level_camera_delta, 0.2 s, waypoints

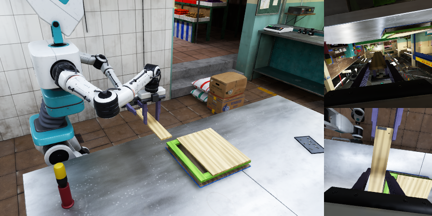R -43 624 1031, -1 100 0, 87 1 49, 56. L -107 636 1145, 49 -1 -87, 87 0 49, 56. Base. Camera 1555, 1 47 88, 100 -2 0

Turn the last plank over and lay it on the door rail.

R500499500500500498490 L500500501500500500523 B500500500
